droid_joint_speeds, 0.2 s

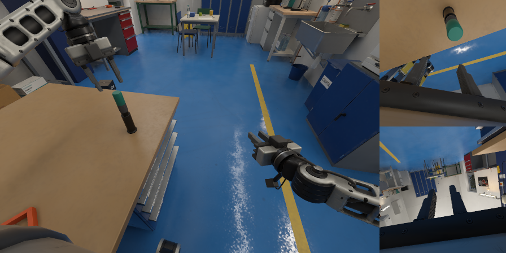R joints 54 57 -89 123 -19 -46 -90, 489 -127 139, 87 37 -32, -39 92 0, 28. L joints 86 58 -65 70 96 -111 73, 481 382 274, -7 -25 -97, 84 -53 7, 60. Torso joints 391. Base. Head 14 45. Camera 119 19 507, 69 17 -71, 24 -97 0

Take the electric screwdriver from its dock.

[0.01, 0.00, 0.00, 0.01, 0.01, 0.00, -0.01, 0.75, 0.14, -0.17, -0.17, 0.04, -0.62, 0.05, -0.19, 0.45, -0.003, 0.000, 0.000, 0.00, 0.00, 0.00]
